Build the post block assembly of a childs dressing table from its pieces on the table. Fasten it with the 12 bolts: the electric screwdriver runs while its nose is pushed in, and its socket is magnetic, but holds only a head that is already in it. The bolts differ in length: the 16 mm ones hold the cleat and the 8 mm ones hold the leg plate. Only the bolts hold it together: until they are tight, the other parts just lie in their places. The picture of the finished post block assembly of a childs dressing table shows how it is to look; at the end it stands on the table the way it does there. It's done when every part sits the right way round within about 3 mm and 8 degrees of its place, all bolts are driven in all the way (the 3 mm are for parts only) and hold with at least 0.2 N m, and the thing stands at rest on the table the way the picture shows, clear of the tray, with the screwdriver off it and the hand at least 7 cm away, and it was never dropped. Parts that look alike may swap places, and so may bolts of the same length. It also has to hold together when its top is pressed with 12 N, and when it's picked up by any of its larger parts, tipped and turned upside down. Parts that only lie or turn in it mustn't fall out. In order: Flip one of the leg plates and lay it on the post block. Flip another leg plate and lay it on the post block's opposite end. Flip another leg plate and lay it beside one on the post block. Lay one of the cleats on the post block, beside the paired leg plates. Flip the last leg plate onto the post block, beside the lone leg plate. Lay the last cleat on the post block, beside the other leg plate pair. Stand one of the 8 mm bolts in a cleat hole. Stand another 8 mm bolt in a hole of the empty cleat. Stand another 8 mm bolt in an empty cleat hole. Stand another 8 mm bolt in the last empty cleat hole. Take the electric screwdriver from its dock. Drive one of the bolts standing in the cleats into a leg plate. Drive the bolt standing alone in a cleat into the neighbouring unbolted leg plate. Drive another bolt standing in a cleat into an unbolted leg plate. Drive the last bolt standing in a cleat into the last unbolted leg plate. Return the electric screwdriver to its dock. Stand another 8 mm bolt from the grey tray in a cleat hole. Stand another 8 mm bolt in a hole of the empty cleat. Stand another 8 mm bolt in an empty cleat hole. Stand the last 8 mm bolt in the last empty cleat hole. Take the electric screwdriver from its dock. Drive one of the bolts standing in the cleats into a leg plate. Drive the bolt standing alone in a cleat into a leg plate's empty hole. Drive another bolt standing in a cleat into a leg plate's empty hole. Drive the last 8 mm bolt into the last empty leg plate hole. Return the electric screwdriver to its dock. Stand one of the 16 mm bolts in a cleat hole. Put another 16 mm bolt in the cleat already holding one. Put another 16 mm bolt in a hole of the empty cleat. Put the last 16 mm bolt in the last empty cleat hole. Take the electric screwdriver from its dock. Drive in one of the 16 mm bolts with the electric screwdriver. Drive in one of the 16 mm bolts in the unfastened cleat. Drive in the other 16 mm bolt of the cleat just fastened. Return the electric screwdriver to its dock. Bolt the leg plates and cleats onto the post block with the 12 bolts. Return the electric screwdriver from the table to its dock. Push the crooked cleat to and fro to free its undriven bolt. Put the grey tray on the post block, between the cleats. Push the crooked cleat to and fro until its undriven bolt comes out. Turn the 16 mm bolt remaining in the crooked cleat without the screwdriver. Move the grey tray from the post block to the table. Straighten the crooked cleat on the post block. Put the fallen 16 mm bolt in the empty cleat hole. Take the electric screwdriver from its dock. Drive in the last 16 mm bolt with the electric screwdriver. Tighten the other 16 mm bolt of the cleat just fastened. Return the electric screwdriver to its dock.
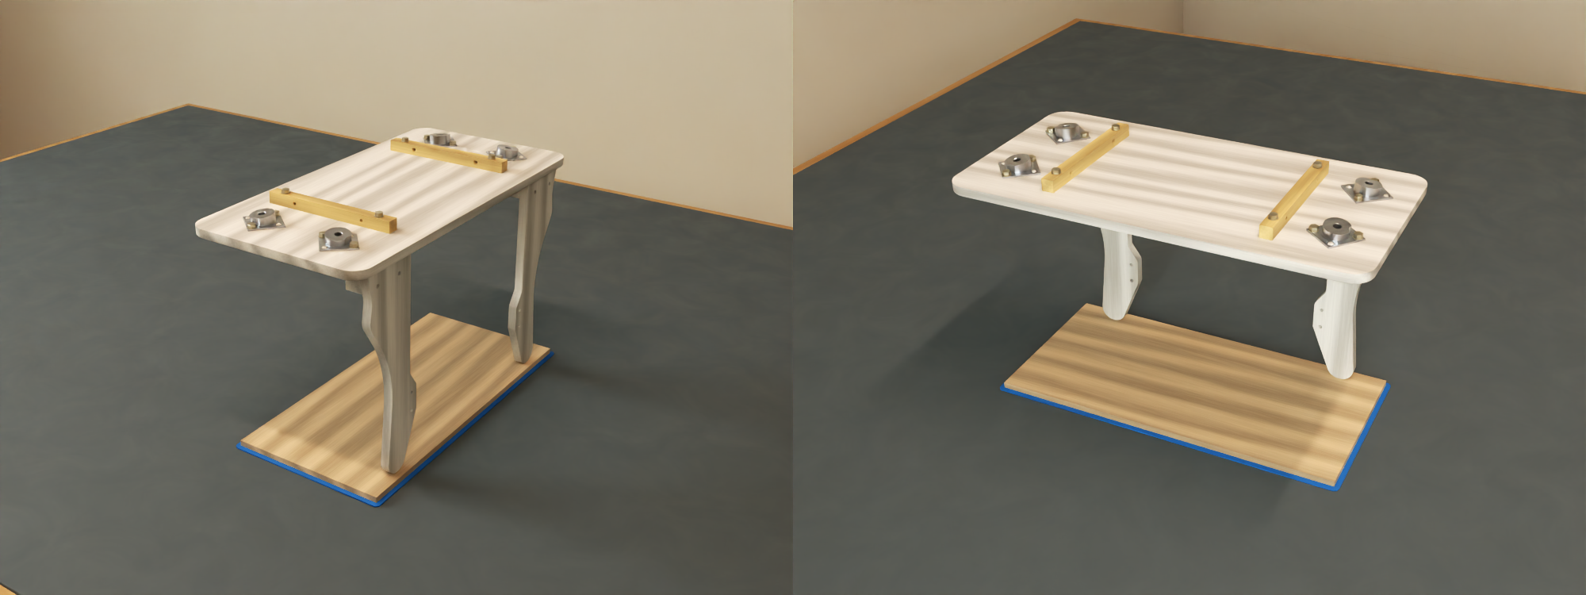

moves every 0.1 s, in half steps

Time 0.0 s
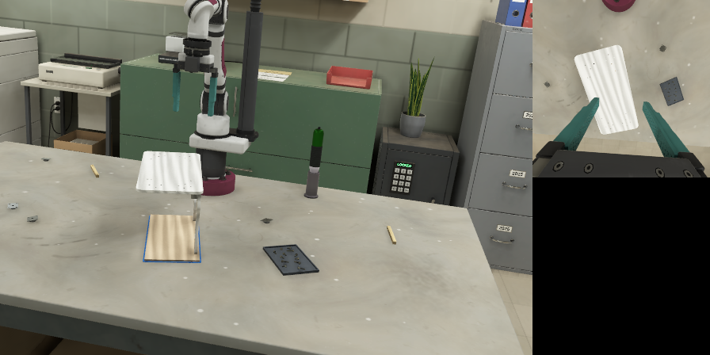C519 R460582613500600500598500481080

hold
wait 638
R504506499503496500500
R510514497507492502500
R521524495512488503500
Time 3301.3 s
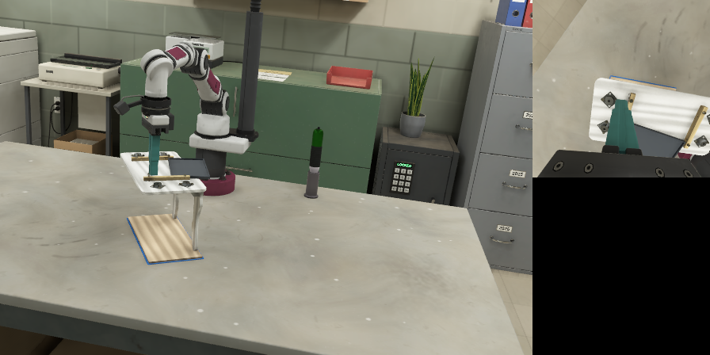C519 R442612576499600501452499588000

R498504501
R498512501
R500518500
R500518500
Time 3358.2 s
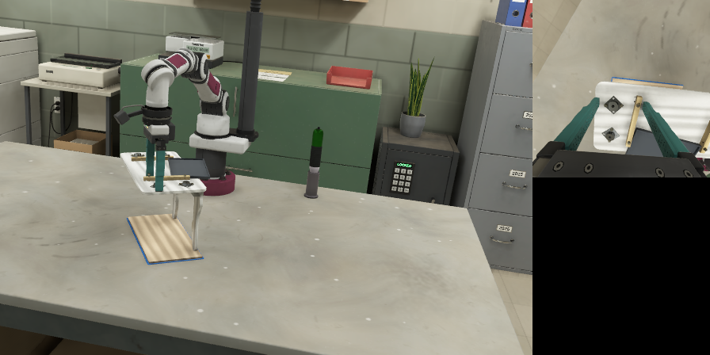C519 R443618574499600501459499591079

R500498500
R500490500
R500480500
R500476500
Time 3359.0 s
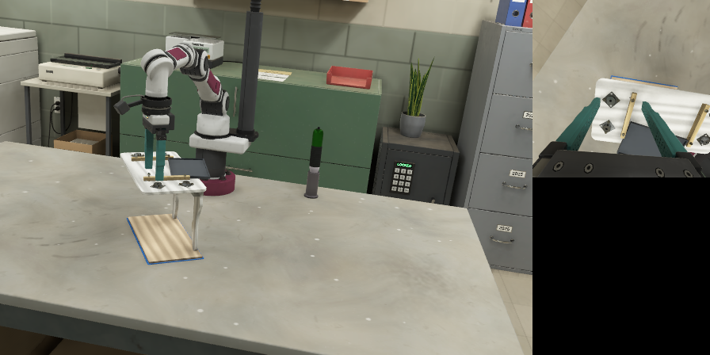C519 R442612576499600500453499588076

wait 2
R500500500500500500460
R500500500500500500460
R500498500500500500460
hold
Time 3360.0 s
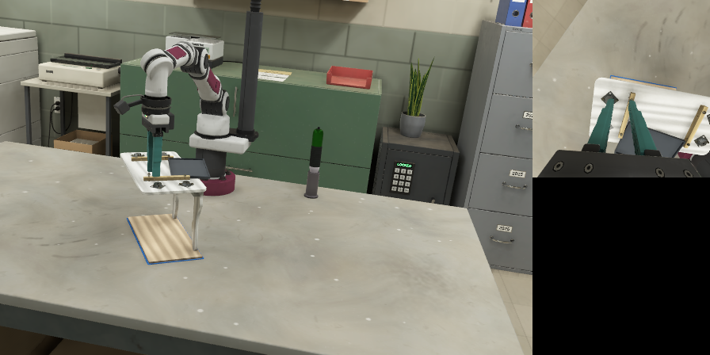C519 R442612576499600501452499588026

hold
hold
R500502500
R500510500
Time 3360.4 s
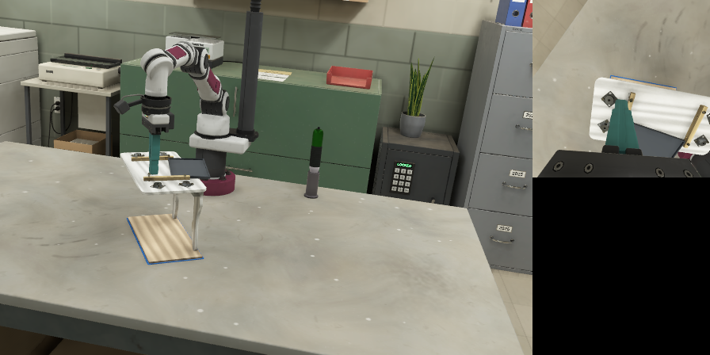C519 R442612576499600501452499588000

R500518500
R500518500
R500516500
R500512500
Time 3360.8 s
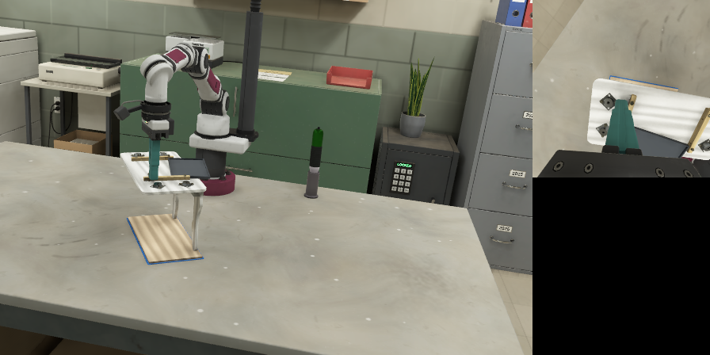C519 R442616576499600501452499588000

R500508500
hold
R500502500
hold
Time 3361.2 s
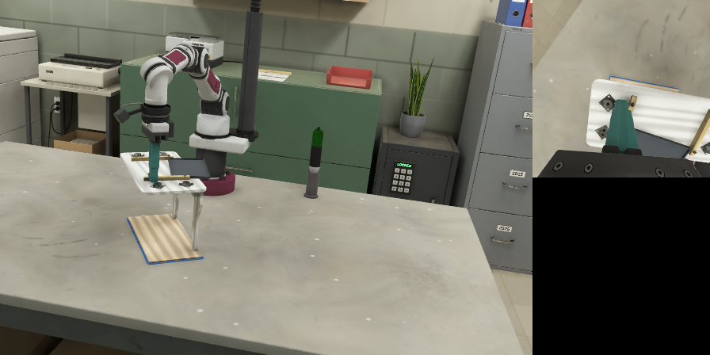C519 R442617576499600501452499588000

hold
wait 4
R500500500500500500514
R500500500500500500512
hold
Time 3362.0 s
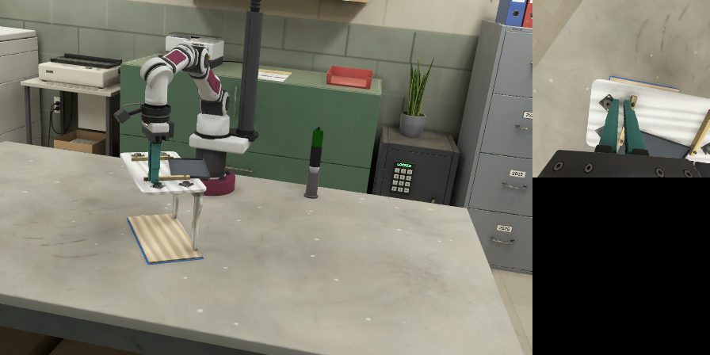C519 R442617576499600501452499588009

hold
R500500500500500500517
hold
R500500500
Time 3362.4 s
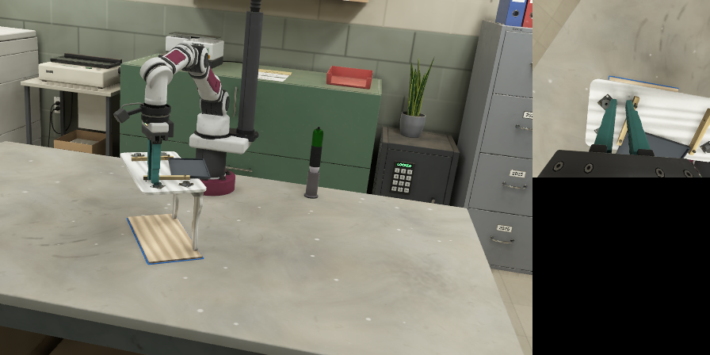C519 R442617577499600501453499588018

hold
hold
hold
hold
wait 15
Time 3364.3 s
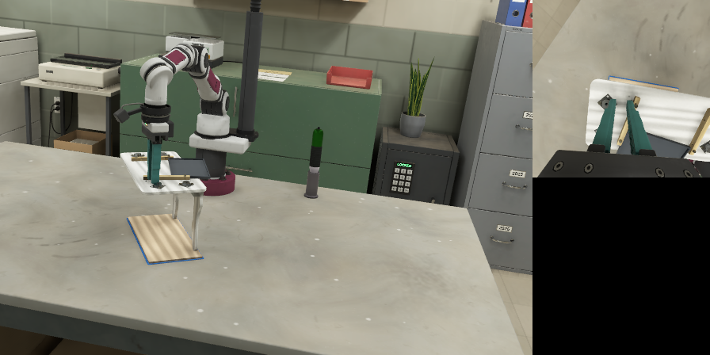C519 R442617577499600501453499588019

hold
hold
hold
hold
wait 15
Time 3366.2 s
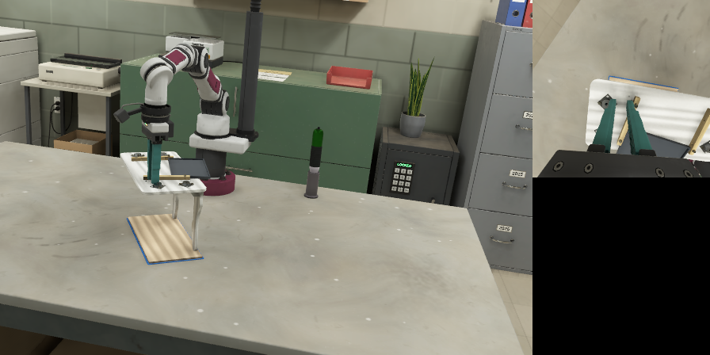C519 R442617577499600501453499588019

hold
hold
hold
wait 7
R500500500
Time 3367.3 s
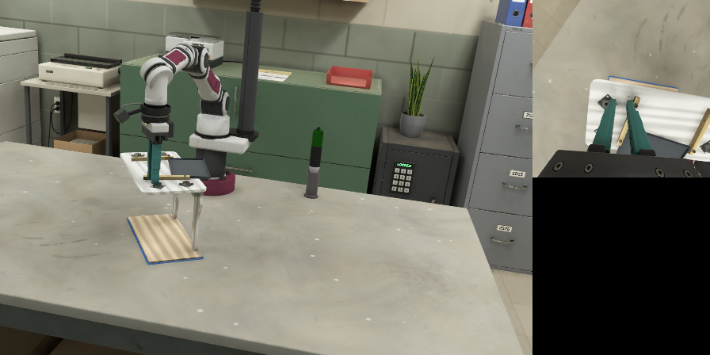C519 R442617577499600501453498588019

hold
R498500501
hold
hold
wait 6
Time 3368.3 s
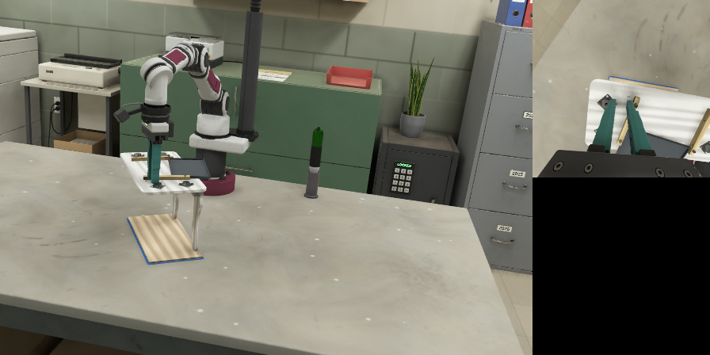C519 R442617577499600501453499588019

hold
hold
hold
hold
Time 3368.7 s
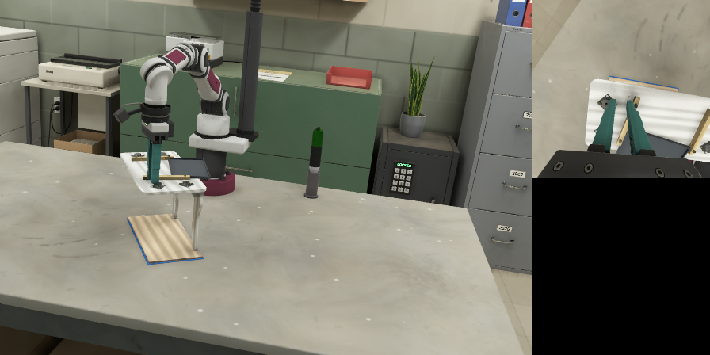C519 R442617577499600501453499588019

hold
hold
hold
hold
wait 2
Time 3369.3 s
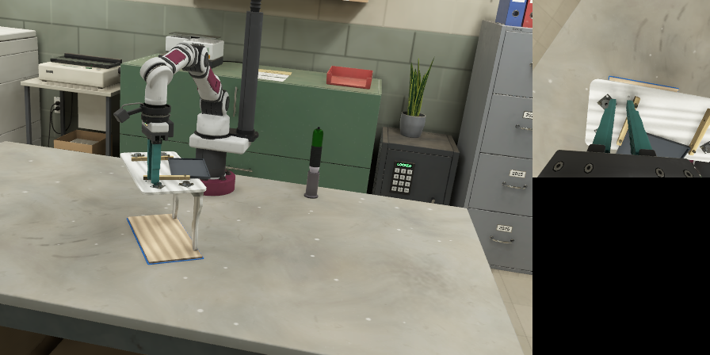C519 R442617577499600501453499588019

hold
hold
hold
hold
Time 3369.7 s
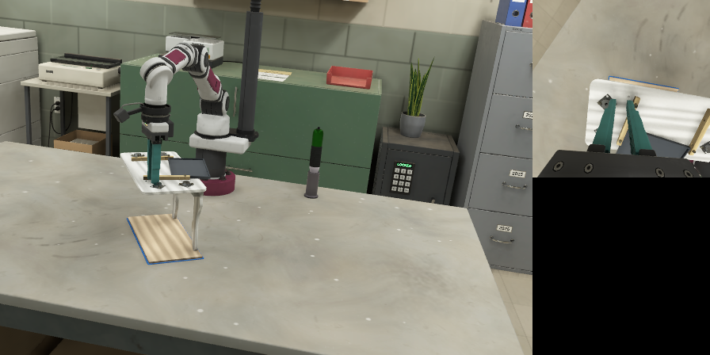C519 R442617577499600501453499588019

hold
hold
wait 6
R498500501500498500491
hold
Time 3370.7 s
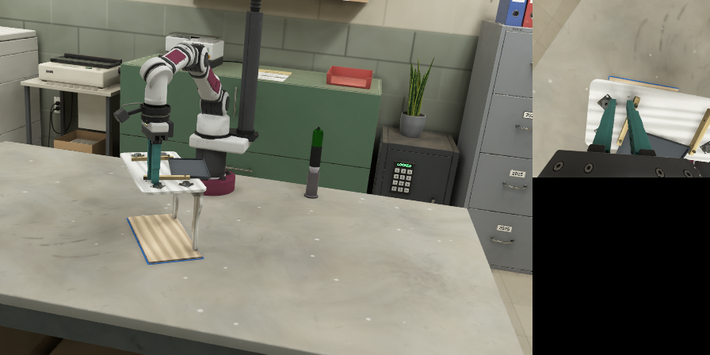C519 R442617577499600501453499588018

hold
hold
hold
R502494499
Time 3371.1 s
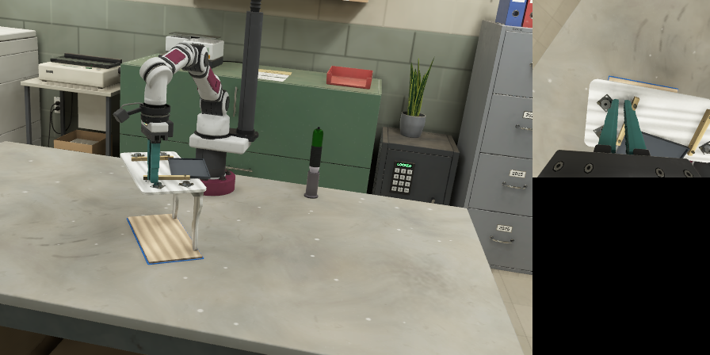C519 R442617577499600501452499588009

R502486499
R502482499
R500480500
R500484500500524500500
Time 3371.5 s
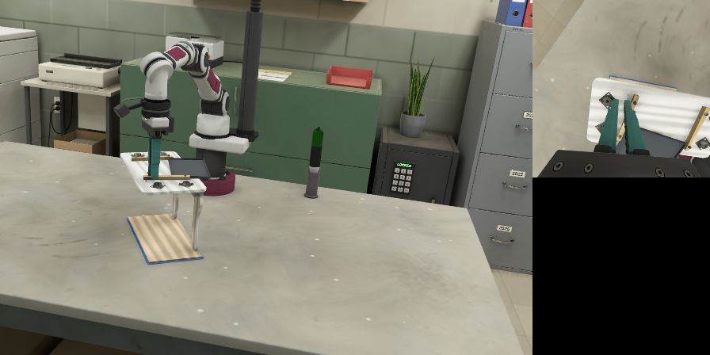C519 R442614577499600501452499588009

R500492500500558500500
R500500500500582500500
R500502500500590500500
R500500500500592500500
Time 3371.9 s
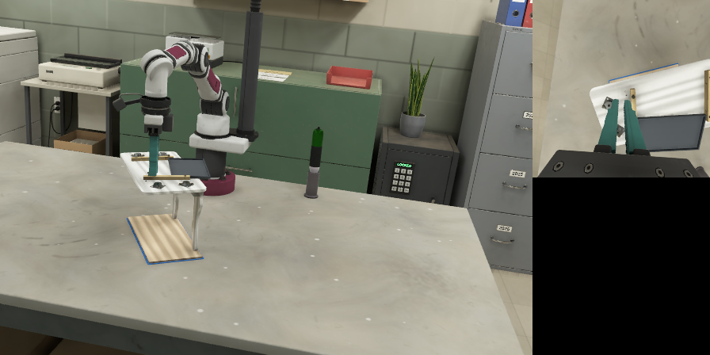C519 R442613577499600500502500600009

R500500500502590499500
R500500500502590499500
R500500500500590500500
R500500500500592500500
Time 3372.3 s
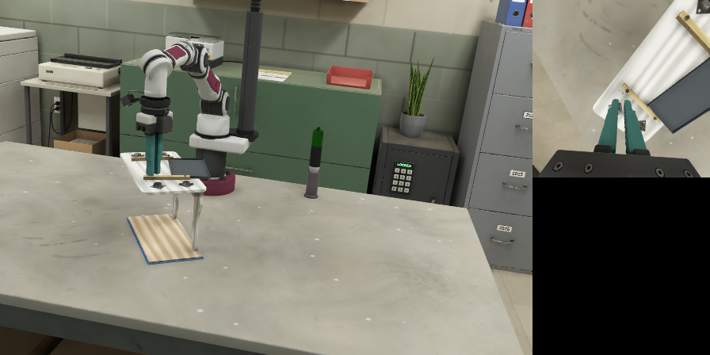C519 R442613577500600501563500578009

R500500500500590500500
R502500516500566500500
R507500540500532500500
R509498556
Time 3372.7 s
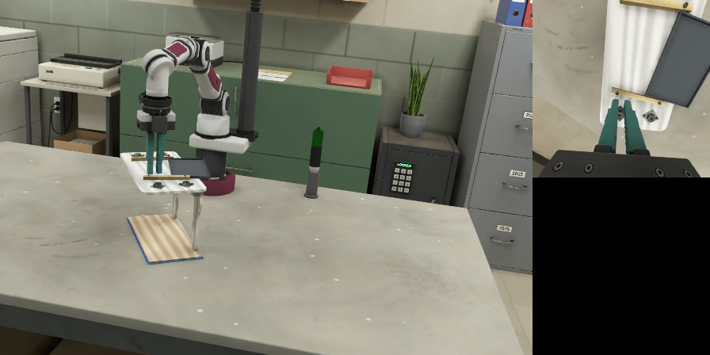C519 R442613581500600500591500541009

R510496557500500500540
R508496544503500500540
R504498522503500500540
R501500504503498500540
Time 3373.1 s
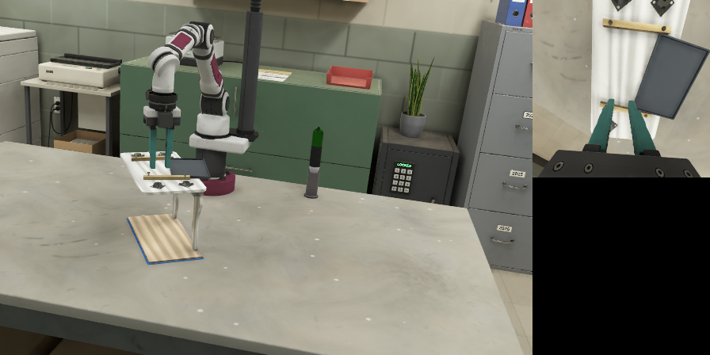C519 R444612590500600500591500540032

R500500500502498499540
R500500500500500500533
hold
hold
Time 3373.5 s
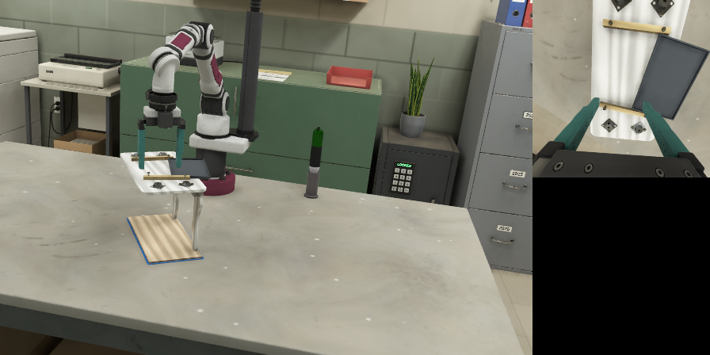C519 R444612590500600500591500541080

hold
R500506500
R500516500
R500518500
